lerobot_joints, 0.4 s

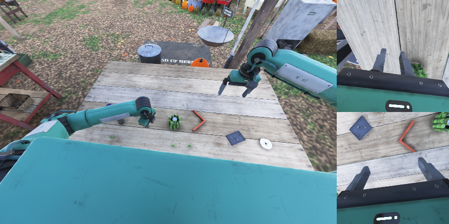R joints 80 54 -79 112 -94 95 -123, 539 -266 358, 0 1 -100, 0 100 1, 110. L joints 39 43 -69 119 -130 92 -41, 424 168 130, 0 0 -100, 95 -33 0, 31. Torso joints 775. Base. Camera 124 8 791, 52 7 -85, 12 -99 0
{"right_j1.pos": 80.1, "right_j2.pos": 54.4, "right_j3.pos": -78.6, "right_j4.pos": 112.0, "right_j5.pos": -94.2, "right_j6.pos": 95.1, "right_j7.pos": -123.2, "right_grip.pos": 100, "left_j1.pos": 38.9, "left_j2.pos": 42.5, "left_j3.pos": -69.5, "left_j4.pos": 118.5, "left_j5.pos": -129.8, "left_j6.pos": 91.9, "left_j7.pos": -40.6, "left_grip.pos": 28, "t1.pos": 774.7, "forward.pos": 0.0, "left.pos": 0.0, "turn_left.pos": 0.0}

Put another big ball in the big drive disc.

{"right_j1.pos": 80.1, "right_j2.pos": 54.4, "right_j3.pos": -78.6, "right_j4.pos": 111.9, "right_j5.pos": -94.2, "right_j6.pos": 95.2, "right_j7.pos": -123.3, "right_grip.pos": 100, "left_j1.pos": 32.0, "left_j2.pos": 56.9, "left_j3.pos": -67.5, "left_j4.pos": 124.8, "left_j5.pos": -129.9, "left_j6.pos": 83.7, "left_j7.pos": -38.4, "left_grip.pos": 34, "t1.pos": 774.7, "forward.pos": 0.0, "left.pos": 0.0, "turn_left.pos": 0.0}
